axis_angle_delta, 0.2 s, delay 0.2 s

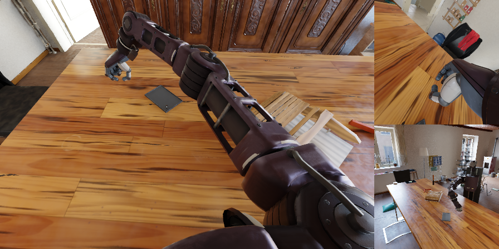R 652 -10 136, -4 2 -100, 42 91 0, 5, tips 14 26 90, 15 52 91, 5 36 62, -8 34 56, -18 32 49. Base. Head -24 53. Camera 120 -31 512, 55 -24 -80, -41 -91 0

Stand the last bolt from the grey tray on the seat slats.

position: -0.4 -1.2 -0.7; rotation: -0.25 0.80 -0.54 0.9; gripper: 0.6; thumb: 0.0 0.0 0.0; index: 0.0 0.0 0.0; middle: 0.0 0.0 0.0; ring: 0.0 0.0 0.0; little: 0.0 0.0 0.0
base: 0.0 0.0 0.0
